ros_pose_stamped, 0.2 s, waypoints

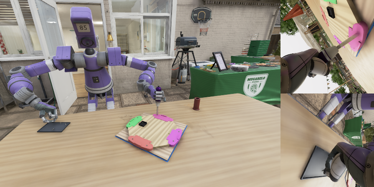R 451 -235 29, 63 29 -72, -68 66 -33, 0, tips 17 39 106, 19 50 107, 7 44 66, -10 42 59. L 529 486 156, 44 90 -8, -90 44 3, 0, tips 35 -64 102, 19 -37 69, 5 -36 68, -9 -32 63. Base. Camera 1214 188 464, -92 17 -36, 19 98 -3
right_pose: {position: {x: 0.4514, y: -0.2348, z: 0.0292}, orientation: {x: -0.412, y: 0.830, z: -0.011, w: 0.376}}
right_gripper: {position: 0.0000}
right_thumb: {thumb_x: 0.0174, thumb_y: 0.0393, thumb_z: 0.1060}
right_index: {index_x: 0.0195, index_y: 0.0496, index_z: 0.1070}
right_middle: {middle_x: 0.0066, middle_y: 0.0440, middle_z: 0.0665}
right_ring: {ring_x: -0.0100, ring_y: 0.0420, ring_z: 0.0590}
left_pose: {position: {x: 0.5286, y: 0.4862, z: 0.1557}, orientation: {x: -0.378, y: 0.628, z: 0.371, w: 0.570}}
left_gripper: {position: 0.0000}
left_thumb: {thumb_x: 0.0351, thumb_y: -0.0638, thumb_z: 0.1022}
left_index: {index_x: 0.0194, index_y: -0.0367, index_z: 0.0690}
left_middle: {middle_x: 0.0050, middle_y: -0.0356, middle_z: 0.0684}
left_ring: {ring_x: -0.0092, ring_y: -0.0325, ring_z: 0.0627}
base: {forward: 0.0000, left: 0.0000, turn_left: 0.000}

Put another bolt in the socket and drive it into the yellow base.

right_pose: {position: {x: 0.4516, y: -0.2347, z: 0.0291}, orientation: {x: -0.412, y: 0.830, z: -0.011, w: 0.376}}
right_gripper: {position: 0.0004}
right_thumb: {thumb_x: 0.0179, thumb_y: 0.0419, thumb_z: 0.1047}
right_index: {index_x: 0.0196, index_y: 0.0477, index_z: 0.1058}
right_ring: {ring_x: -0.0099, ring_y: 0.0413, ring_z: 0.0591}
left_pose: {position: {x: 0.5280, y: 0.4856, z: 0.1522}, orientation: {x: -0.376, y: 0.629, z: 0.372, w: 0.570}}
left_thumb: {thumb_x: 0.0343, thumb_y: -0.0654, thumb_z: 0.1013}
left_index: {index_x: 0.0206, index_y: -0.0441, index_z: 0.0569}
left_middle: {middle_x: 0.0047, middle_y: -0.0466, middle_z: 0.0584}
left_ring: {ring_x: -0.0094, ring_y: -0.0434, ring_z: 0.0536}
base: {forward: 0.0000, left: 0.0001, turn_left: 0.000}
